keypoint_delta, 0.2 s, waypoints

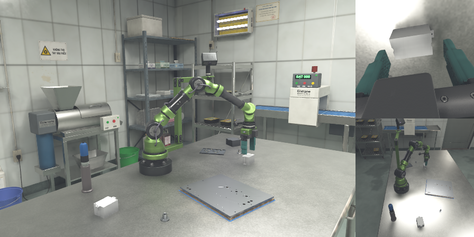R 371 425 1378, 0 100 0, -67 0 -75, 81. Camera 1259, 0 18 98, 100 2 0

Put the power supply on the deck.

R502507505502500498498500502
